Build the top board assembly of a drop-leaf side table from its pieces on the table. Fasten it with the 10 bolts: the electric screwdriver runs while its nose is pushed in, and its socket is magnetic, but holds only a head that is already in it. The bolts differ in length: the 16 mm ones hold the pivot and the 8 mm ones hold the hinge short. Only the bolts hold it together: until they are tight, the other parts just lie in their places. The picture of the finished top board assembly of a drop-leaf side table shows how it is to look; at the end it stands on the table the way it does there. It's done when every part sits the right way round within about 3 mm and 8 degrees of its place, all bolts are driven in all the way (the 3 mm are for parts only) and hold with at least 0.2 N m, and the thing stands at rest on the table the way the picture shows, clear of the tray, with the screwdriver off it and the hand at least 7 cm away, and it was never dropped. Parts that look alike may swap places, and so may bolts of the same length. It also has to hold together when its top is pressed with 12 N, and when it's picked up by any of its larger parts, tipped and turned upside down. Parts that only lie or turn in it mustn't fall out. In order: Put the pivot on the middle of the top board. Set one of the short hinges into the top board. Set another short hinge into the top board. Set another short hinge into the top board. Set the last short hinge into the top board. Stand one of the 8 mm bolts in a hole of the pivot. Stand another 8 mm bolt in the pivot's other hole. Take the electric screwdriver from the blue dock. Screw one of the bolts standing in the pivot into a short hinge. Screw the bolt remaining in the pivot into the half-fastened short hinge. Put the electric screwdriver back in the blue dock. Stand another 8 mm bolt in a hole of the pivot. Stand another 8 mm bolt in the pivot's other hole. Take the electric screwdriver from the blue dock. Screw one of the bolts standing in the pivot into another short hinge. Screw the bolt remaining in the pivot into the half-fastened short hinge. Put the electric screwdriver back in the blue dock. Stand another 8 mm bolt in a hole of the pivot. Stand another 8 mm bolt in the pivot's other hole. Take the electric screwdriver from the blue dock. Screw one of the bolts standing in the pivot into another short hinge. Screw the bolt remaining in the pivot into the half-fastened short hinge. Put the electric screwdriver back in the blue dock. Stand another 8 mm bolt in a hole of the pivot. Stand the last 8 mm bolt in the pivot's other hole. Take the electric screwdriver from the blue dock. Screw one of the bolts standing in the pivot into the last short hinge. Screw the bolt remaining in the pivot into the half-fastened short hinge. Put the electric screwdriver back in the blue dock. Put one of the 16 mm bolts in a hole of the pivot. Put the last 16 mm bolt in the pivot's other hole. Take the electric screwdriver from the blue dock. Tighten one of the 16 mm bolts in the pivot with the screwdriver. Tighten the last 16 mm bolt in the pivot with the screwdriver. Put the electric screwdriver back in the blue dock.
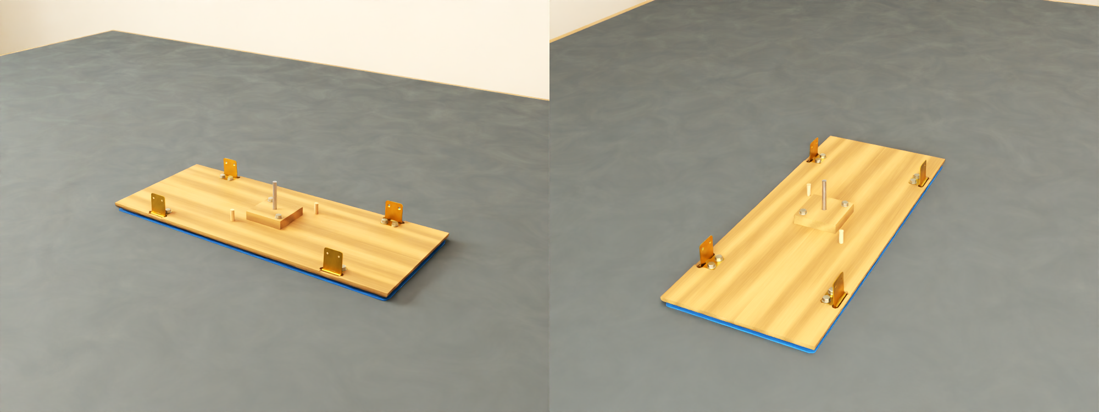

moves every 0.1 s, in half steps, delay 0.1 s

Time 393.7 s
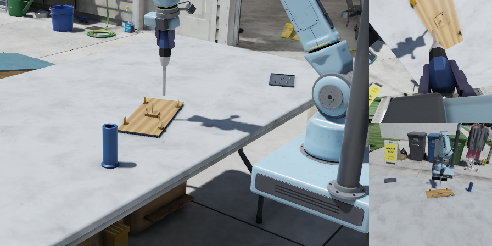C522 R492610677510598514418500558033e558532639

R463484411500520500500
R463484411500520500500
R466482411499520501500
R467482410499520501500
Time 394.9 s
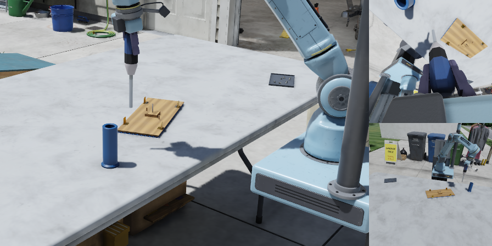C522 R469600615515599508453500588033e541538614

R462480410500514500500
R466490411500514500500
R474514429500512500500
R487552463
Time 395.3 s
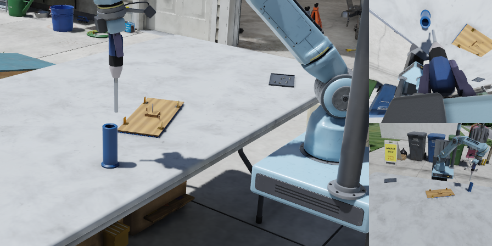C522 R461597596516598507463499593033e533545605

R495578489499504501500
R499580501
R500570500
R499564499
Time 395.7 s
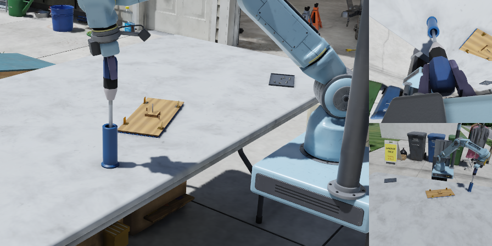C522 R460613593516599506466500594033e530548605

R497552500
R499540501
R499526501
R500510500
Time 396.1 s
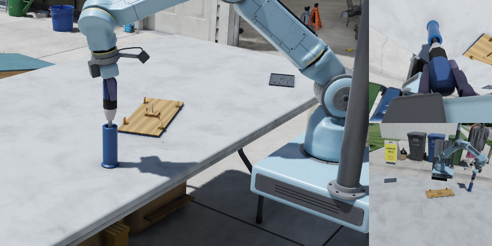C522 R459624593516599506466500594033e528550605

R500502500
hold
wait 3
R500500500
R500506500
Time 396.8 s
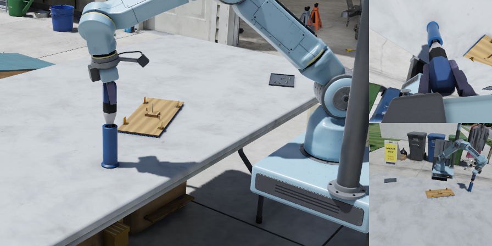C522 R459625593516599506466500594033e528551606

R500512500
R500512500
R501510499
R501510499
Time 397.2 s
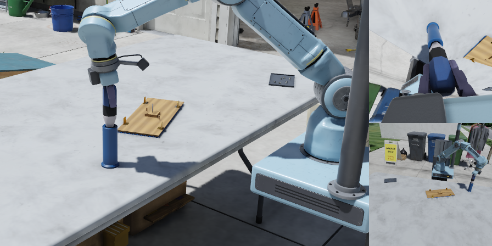C522 R459628593516599506466500594033e527552606

R500512500
R500512500
R500512500
R500498500
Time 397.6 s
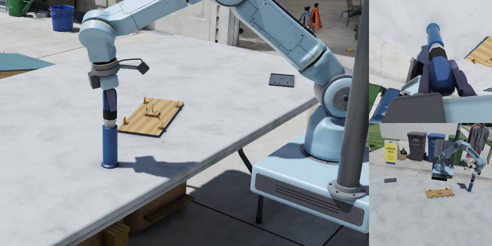C522 R459630593515599506466500594033e526552606

hold
hold
hold
hold
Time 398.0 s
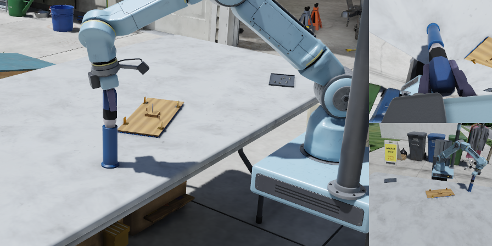C522 R459630593516599506466500594033e526552606

hold
hold
R500500500500500500517
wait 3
R501500499
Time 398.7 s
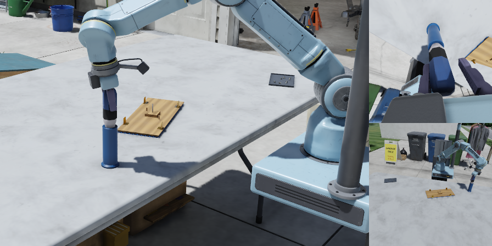C522 R459630593516599506466500594050e526552606

R502500496
R502494496
R501478499
R503458500
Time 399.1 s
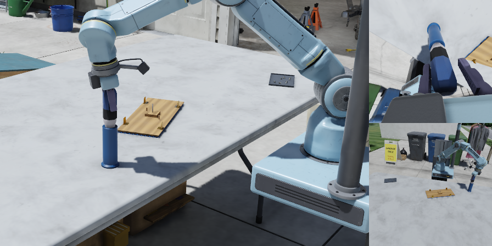C522 R460629592516599506466500594050e527551605

R501440499
R499430499
R500428500
R500446500
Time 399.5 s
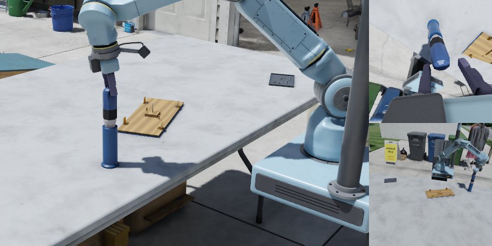C522 R460617592515599506466500594050e530548605

R500472500
hold
hold
hold
hold
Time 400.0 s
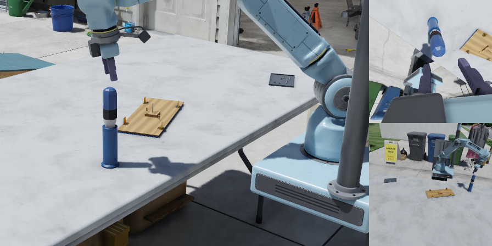C522 R460610592516599506466500594050e531547604

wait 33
R500500500500500500461
R500486503500502500500
R501462510500504500500
R516464529501512499500
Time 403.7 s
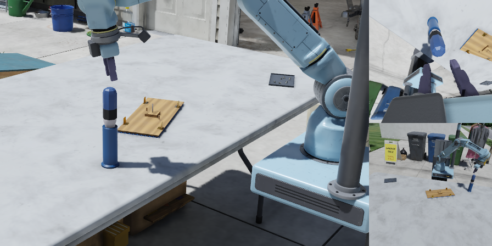C522 R460609592516599506466500594029e531547604

R537492553502522496500
R549512569500530494500
R553516574500534494500
R552516572500538494500
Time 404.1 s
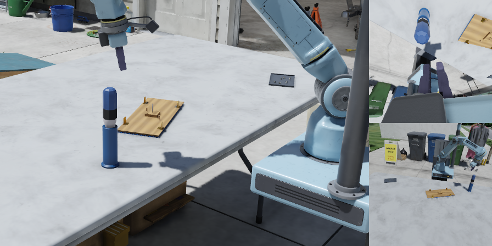C522 R468606604519598503484500599011e539540611

R549518575500540494500
R549518575500540494500
R553516574499542493500
R553514571499542493500
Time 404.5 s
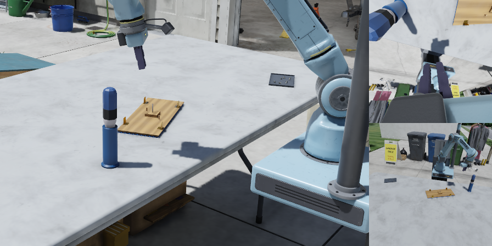C522 R479610621523597497514500599011e545535618

R550516568499544493500
R550516568497546491500
R549518569496546493500
R546516566497546494500
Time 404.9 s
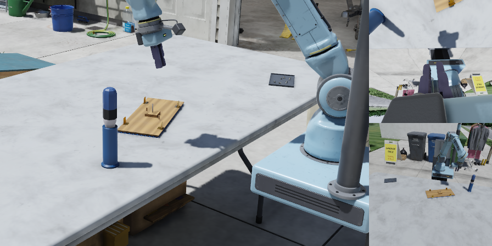C522 R489613634526596488543500590011e549533623

R544512558496546493500
R542512556495546494500
R541514561495548494500
R541514563496548496500
